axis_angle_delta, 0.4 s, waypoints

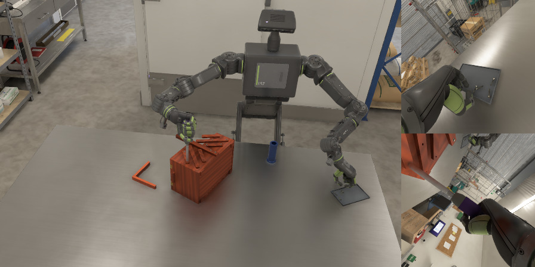R 713 -376 1124, 98 17 -12, -18 98 -10, 0, tips 35 64 103, 20 37 69, 6 36 68, -9 32 63, -22 38 55. L 573 331 783, 10 -3 -99, -31 -95 0, 1, tips 18 -35 106, 18 -58 108, 7 -43 74, -10 -40 66, -22 -39 60. Base. Camera 1960 -254 2090, -80 -5 -60, -7 100 1

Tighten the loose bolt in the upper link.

right position: 0.0 0.2 -0.8; rotation: -0.28 0.51 0.81 0.7; thumb: -0.1 0.2 -0.1; index: 0.2 0.7 -1.1; middle: 0.0 0.8 -0.9; ring: -0.1 1.0 -1.2; little: 0.0 0.0 0.0
left position: -0.1 0.0 0.1; gripper: 0.1; thumb: 0.0 0.0 0.0; index: 0.0 0.0 0.0; middle: 0.0 0.0 0.0; ring: 0.0 0.1 -0.1; little: 0.0 0.0 -0.1
base: 0.0 0.0 0.0
